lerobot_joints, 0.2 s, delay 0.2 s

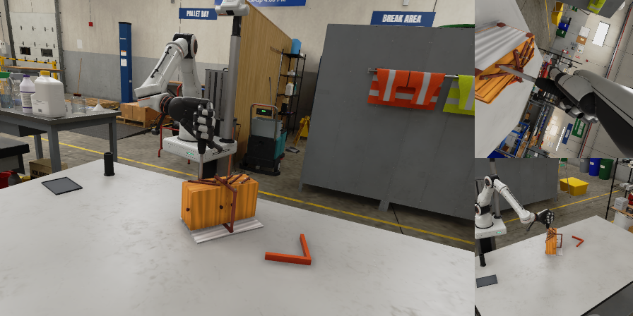R joints -27 28 96 -70 -78 4, 562 528 302, 47 81 -33, -86 51 2, 0, tips 92 136 113, 31 50 89, 8 51 78, -17 52 70, -42 62 70. Torso joints 482. Base. Camera 1173 1024 503, -81 -51 -30, -56 82 10
{"j1.pos": -27.2, "j2.pos": 27.6, "j3.pos": 96.4, "j4.pos": -70.3, "j5.pos": -78.2, "j6.pos": 4.0, "grip.pos": 0, "thumb_x.pos": 91.5, "thumb_y.pos": 135.9, "thumb_z.pos": 113.1, "index_x.pos": 31.0, "index_y.pos": 50.0, "index_z.pos": 88.8, "middle_x.pos": 8.1, "middle_y.pos": 51.3, "middle_z.pos": 78.4, "ring_x.pos": -17.0, "ring_y.pos": 52.2, "ring_z.pos": 69.7, "little_x.pos": -41.8, "little_y.pos": 62.1, "little_z.pos": 70.4, "t1.pos": 482.3, "forward.pos": 0.0, "left.pos": 0.0, "turn_left.pos": 0.0}

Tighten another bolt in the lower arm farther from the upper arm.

{"j1.pos": -27.2, "j2.pos": 28.4, "j3.pos": 96.3, "j4.pos": -69.9, "j5.pos": -78.2, "j6.pos": 2.9, "grip.pos": 0, "thumb_x.pos": 90.9, "thumb_y.pos": 135.3, "thumb_z.pos": 113.4, "index_x.pos": 31.1, "index_y.pos": 50.5, "index_z.pos": 86.6, "middle_x.pos": 7.7, "middle_y.pos": 53.8, "middle_z.pos": 78.9, "ring_x.pos": -17.0, "ring_y.pos": 54.4, "ring_z.pos": 67.6, "little_x.pos": -41.9, "little_y.pos": 63.0, "little_z.pos": 69.9, "t1.pos": 481.9, "forward.pos": 0.0, "left.pos": 0.1, "turn_left.pos": 0.0}
